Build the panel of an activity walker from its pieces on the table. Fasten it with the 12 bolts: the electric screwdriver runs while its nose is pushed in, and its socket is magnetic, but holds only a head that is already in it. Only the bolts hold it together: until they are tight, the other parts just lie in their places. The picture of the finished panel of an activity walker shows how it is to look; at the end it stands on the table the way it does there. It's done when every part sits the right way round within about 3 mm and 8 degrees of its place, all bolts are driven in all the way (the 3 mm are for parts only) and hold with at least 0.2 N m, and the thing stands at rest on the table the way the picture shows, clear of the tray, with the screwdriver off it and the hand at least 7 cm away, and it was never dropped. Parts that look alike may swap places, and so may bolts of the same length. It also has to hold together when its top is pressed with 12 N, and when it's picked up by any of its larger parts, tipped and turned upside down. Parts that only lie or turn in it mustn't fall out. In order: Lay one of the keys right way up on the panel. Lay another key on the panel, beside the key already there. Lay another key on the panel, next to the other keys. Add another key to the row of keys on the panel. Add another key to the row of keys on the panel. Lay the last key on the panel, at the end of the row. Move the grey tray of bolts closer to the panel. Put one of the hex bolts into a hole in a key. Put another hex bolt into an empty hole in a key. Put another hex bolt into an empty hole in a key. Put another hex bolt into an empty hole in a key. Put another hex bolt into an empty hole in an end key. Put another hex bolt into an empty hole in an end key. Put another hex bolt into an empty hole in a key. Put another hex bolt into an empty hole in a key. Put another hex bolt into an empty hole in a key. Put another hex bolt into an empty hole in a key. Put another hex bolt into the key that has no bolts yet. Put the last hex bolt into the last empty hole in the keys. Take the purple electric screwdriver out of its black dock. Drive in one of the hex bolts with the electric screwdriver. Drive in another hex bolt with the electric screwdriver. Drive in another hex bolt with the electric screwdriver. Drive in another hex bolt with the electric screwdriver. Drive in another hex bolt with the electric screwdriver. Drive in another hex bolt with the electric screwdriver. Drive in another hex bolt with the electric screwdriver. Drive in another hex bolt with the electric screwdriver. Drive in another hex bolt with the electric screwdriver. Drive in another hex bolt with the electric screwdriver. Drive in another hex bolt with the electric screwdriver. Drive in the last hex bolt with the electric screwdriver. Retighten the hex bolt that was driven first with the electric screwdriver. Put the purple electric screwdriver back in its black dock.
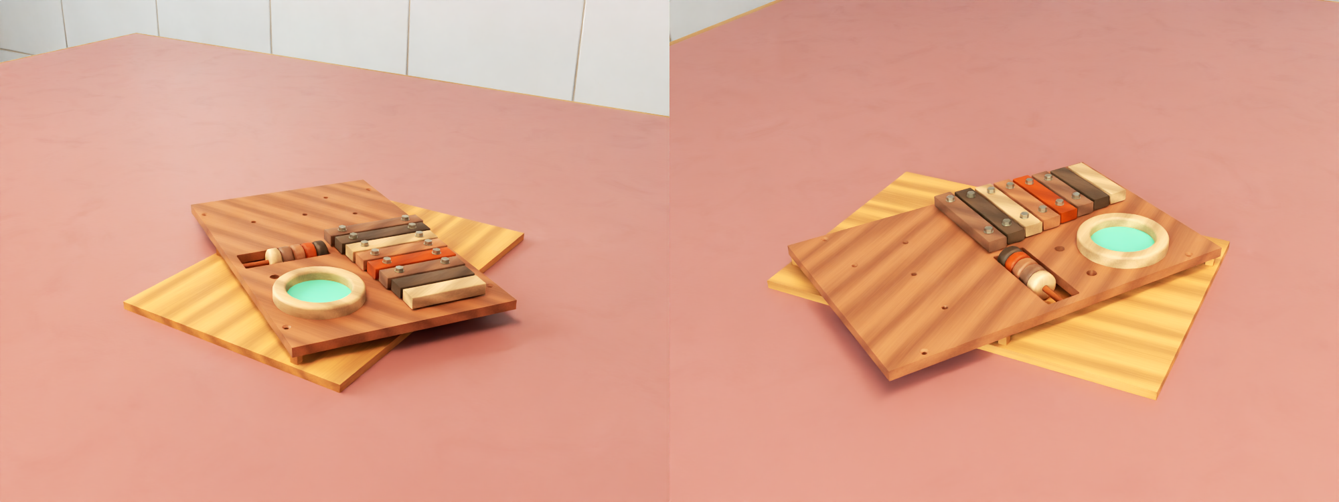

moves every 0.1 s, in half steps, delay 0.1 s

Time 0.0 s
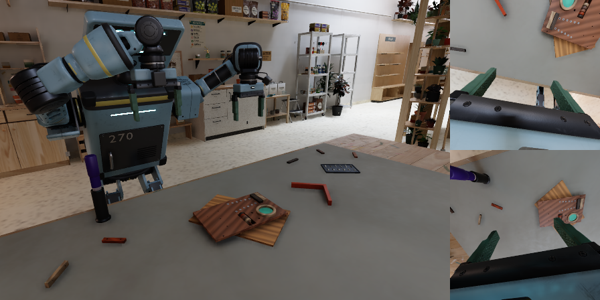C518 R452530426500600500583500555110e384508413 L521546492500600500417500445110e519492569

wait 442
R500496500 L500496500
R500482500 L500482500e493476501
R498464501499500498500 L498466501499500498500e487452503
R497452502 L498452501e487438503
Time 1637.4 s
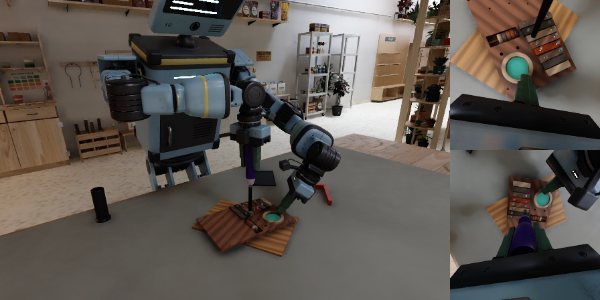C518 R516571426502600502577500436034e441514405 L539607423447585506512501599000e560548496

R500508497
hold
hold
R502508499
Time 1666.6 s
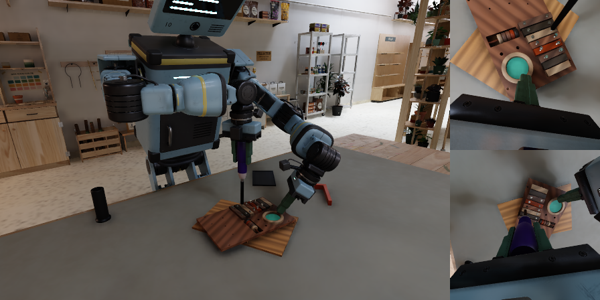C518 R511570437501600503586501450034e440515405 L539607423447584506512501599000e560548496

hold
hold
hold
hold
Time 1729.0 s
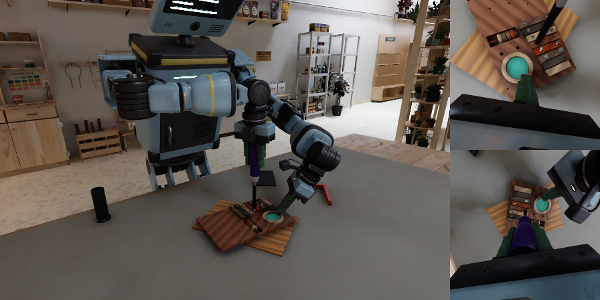C518 R520570429501600503581501441034e445514407 L539607423447584506512501599000e560548496

hold
hold
hold
hold
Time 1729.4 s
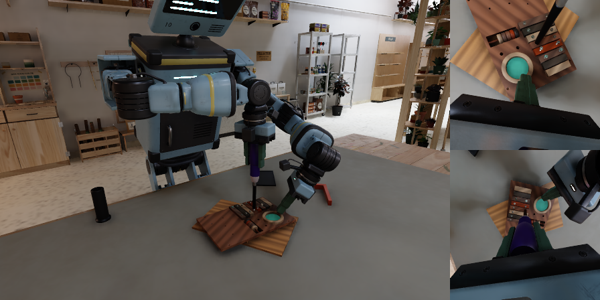C518 R520570429501600503581501441034e445514407 L539607423447584506512501599000e560548496

hold
hold
hold
R502500499
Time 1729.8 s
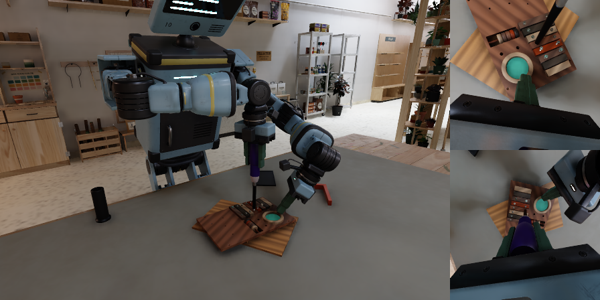C518 R520570429501600503581501441034e445514407 L539607423447584506512501599000e560548496

R500502497
R500506497
R500508497
R502510499
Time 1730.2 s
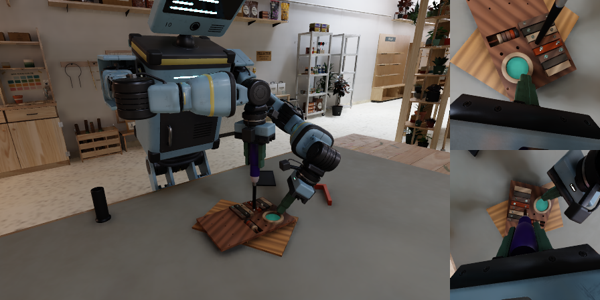C518 R520570428501600503581501441034e445514407 L539607423447584506512501599000e560548496

hold
hold
hold
R502508499
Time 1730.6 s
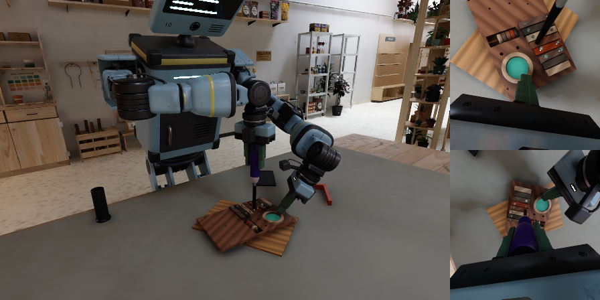C518 R520570428501600503581501441034e445514407 L539607423447584506512501599000e560548496

hold
R499508498
hold
R500508497
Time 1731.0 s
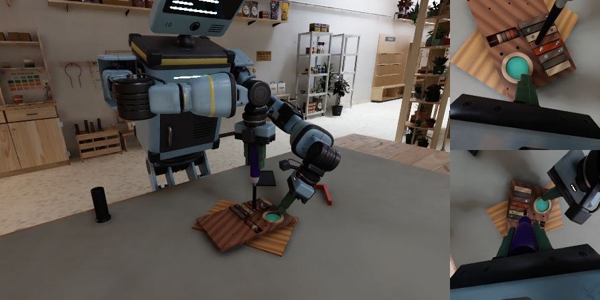C518 R520570429501600503581500441034e445514407 L539607423447584506512501599000e560548496

R502508499
hold
hold
hold
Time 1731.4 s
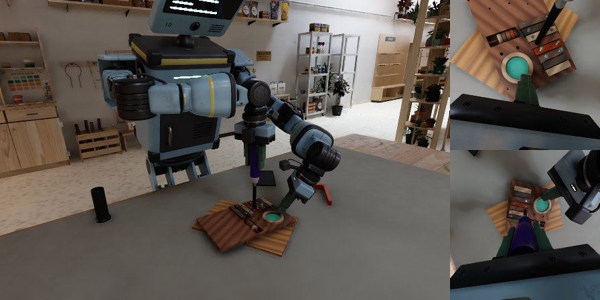C518 R520570429501600503581501441034e445514407 L539607423447585506512501599000e560548496

hold
R502508499
hold
hold
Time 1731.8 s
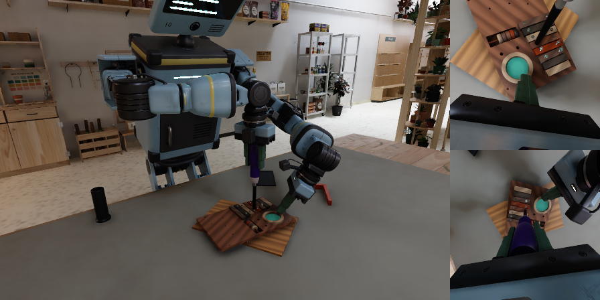C518 R520571429501600503581501441034e445514407 L539607423447585506512501599000e560548496

R500508497
hold
hold
R500508500
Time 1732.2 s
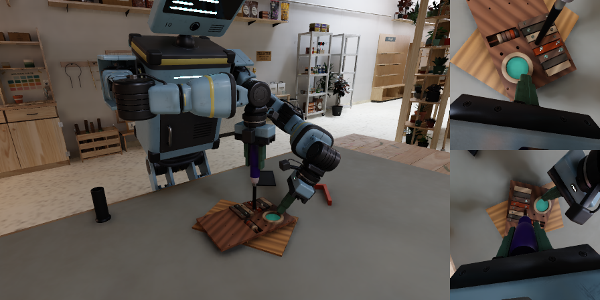C518 R520571428501600503581501441034e445514407 L539607423447585506512501599000e560548496

hold
hold
R500508497
hold
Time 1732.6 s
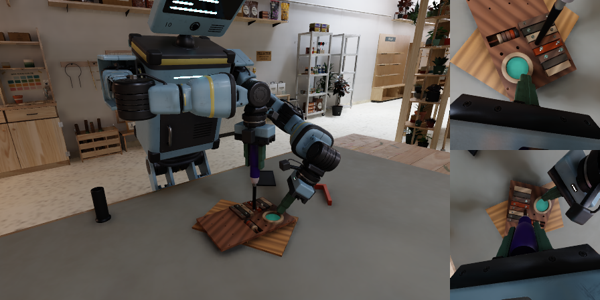C518 R520571429501600502581500441034e445514407 L539607423447585506512501599000e560548496

hold
hold
hold
hold
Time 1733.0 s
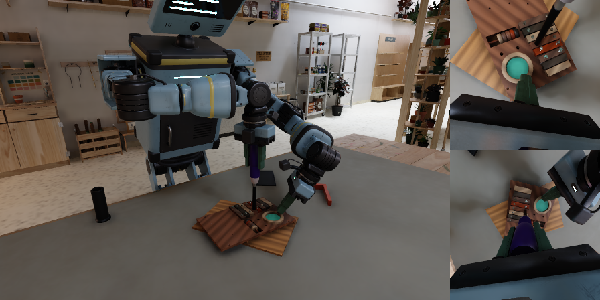C518 R520571428501600503581501441034e445515407 L539607423447585506512501599000e560548496

R502508499
hold
hold
hold
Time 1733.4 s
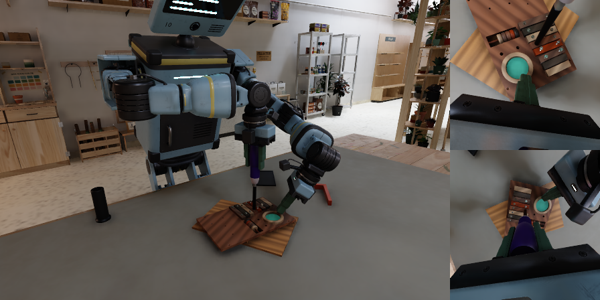C518 R520571428501600503581501441034e445515407 L539607423447585506512501599000e560548496

R499508498
hold
R500510497
hold
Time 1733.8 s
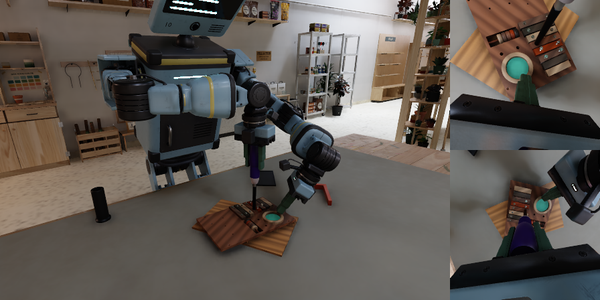C518 R520571428502600503581500441034e445515407 L539607423447585506512501599000e560548496

hold
hold
hold
hold
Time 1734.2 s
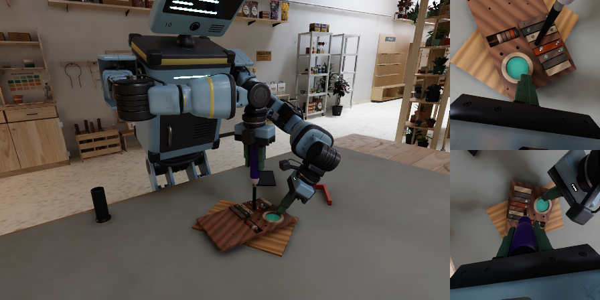C518 R520571428501600503581501441034e445515407 L539607423447585506512501599000e560548496

hold
hold
hold
hold
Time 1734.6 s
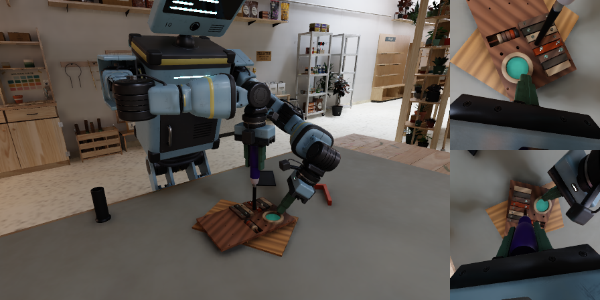C518 R520571428501600503581501441034e445515407 L539607423447585506512501599000e560548496

R502510499
hold
hold
hold
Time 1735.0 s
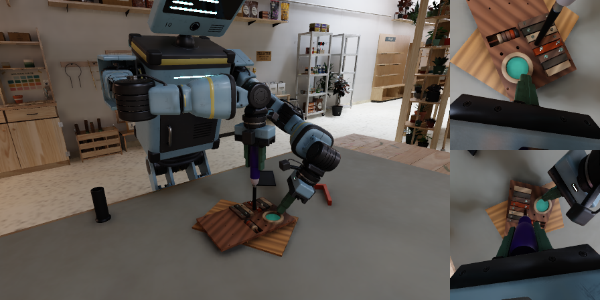C518 R520572428501600503581501441034e445515407 L539607423447585506512501599000e560548496

hold
hold
hold
hold
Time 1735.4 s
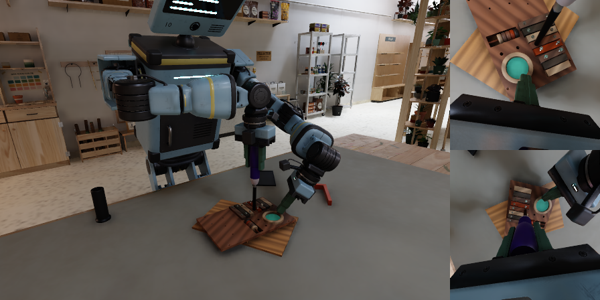C518 R520572428501600503581501441034e445515407 L539607423447585506512501599000e560548496

hold
R502510499
hold
hold
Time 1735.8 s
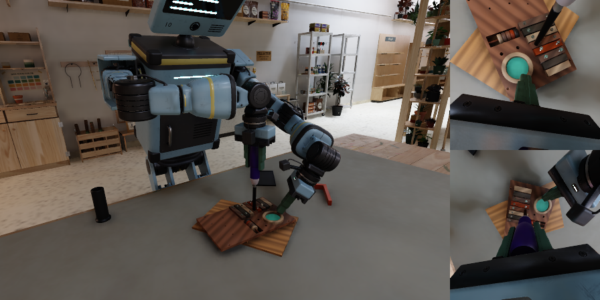C518 R520572428501600503581501441034e445515407 L539607423447585506512501599000e560548496

R500504497
R500500497
R502500499
R502500499
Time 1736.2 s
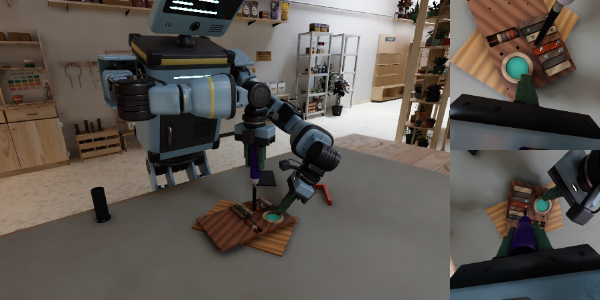C518 R520571428501600503581501441034e445515407 L539607423447584506512501599000e560548496

hold
hold
hold
hold
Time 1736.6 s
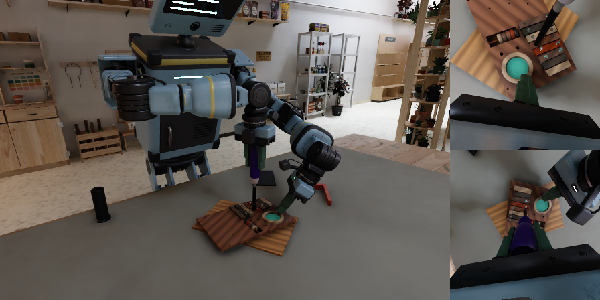C518 R520571428501600503581501441034e445515407 L539607423447584506512501599000e560548496

hold
hold
hold
hold
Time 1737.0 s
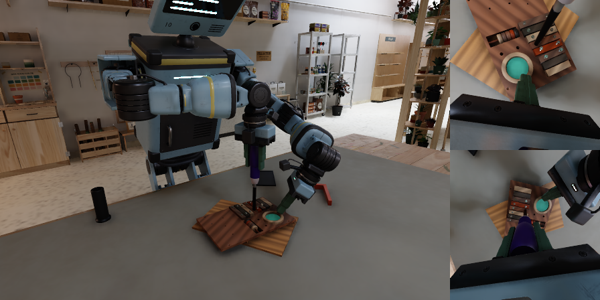C518 R520571428501600503581501441034e445515407 L539607423447584506512501599000e560548496

hold
hold
hold
hold
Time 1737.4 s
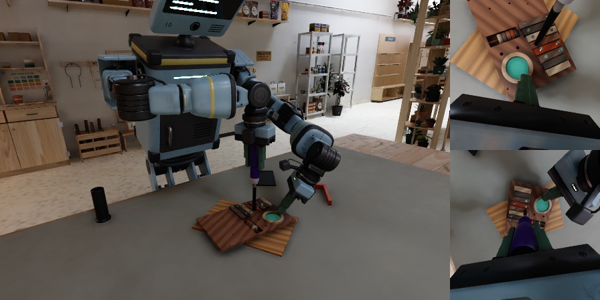C518 R520571428501600503581501441034e445515407 L539607423447584506512501599000e560548496

hold
hold
hold
hold
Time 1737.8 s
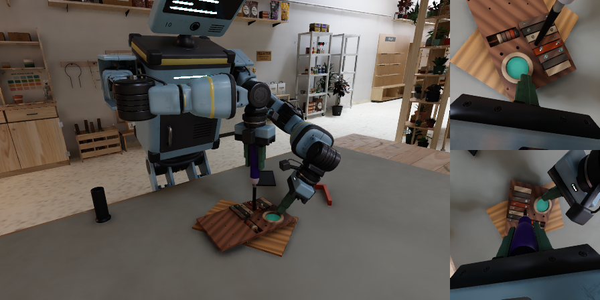C518 R520571428501600503581501441034e445515407 L539607423447584506512501599000e560548496

hold
hold
hold
hold
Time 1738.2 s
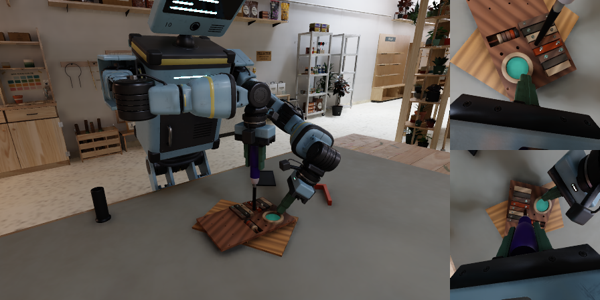C518 R520571428501600503581501441034e445515407 L539607423447584506512501599000e560548496

hold
hold
hold
hold
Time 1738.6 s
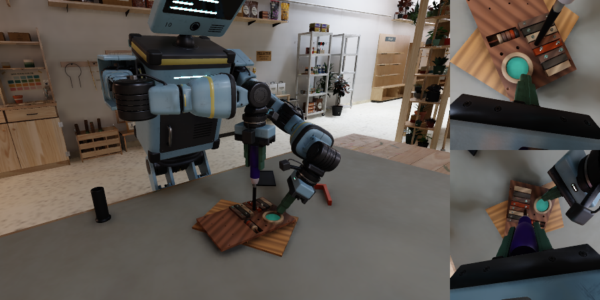C518 R520571428501600503581501441034e445515407 L539607423447584506512501599000e560548496

hold
hold
hold
hold
